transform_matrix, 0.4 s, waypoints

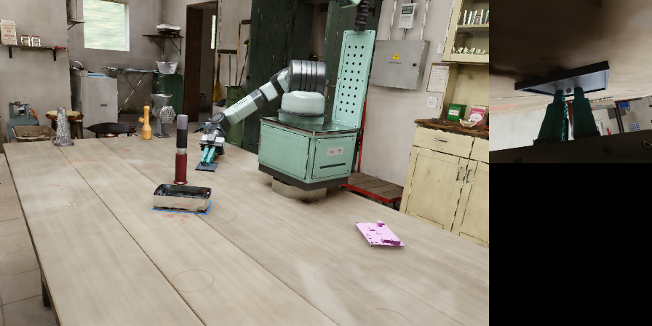R 163 -370 21, 61 53 -58, -65 76 0, 12. Camera 884 850 420, -58 -77 -27, -81 58 8
matrix: -0.443 -0.654 0.614 0.163 -0.382 0.757 0.530 -0.370 -0.811 0.001 -0.585 0.021; gripper: 0.012

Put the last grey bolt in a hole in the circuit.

matrix: -0.450 -0.654 0.609 0.163 -0.384 0.757 0.529 -0.370 -0.806 0.004 -0.592 0.020; gripper: 0.006
